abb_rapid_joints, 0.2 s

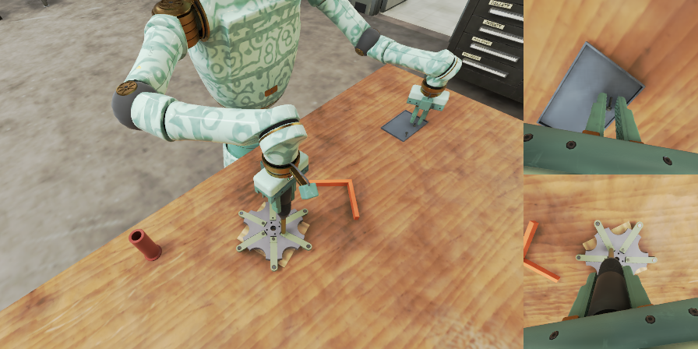R joints 94 48 -84 85 121 -110 67, 560 -306 194, 3 0 -100, 10 -100 0, 35. L joints 44 29 -19 75 80 -126 -14, 544 352 24, 0 0 -100, 93 38 0, 14. Torso joints 294. Base. Camera 807 -522 712, -51 34 -79, 63 77 -7
T_ROB_R: MoveAbsJ [93.9,48.3,-84.2,85.2,120.8,-109.8,66.5], vmax, fine, tool0;
T_ROB_R: g_MoveTo 35.0;
T_ROB_L: MoveAbsJ [43.6,28.5,-19.5,74.7,79.5,-126.2,-14.0], vmax, fine, tool0;
T_ROB_L: g_MoveTo 14.1;
Set_torso [294.0];
Set_base [0.0,0.0,0.0];

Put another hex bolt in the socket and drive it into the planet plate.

T_ROB_R: MoveAbsJ [93.3,48.4,-84.1,85.2,120.2,-109.2,66.1], vmax, fine, tool0;
T_ROB_R: g_MoveTo 25.2;
T_ROB_L: MoveAbsJ [43.5,28.3,-19.6,73.9,78.6,-125.0,-15.0], vmax, fine, tool0;
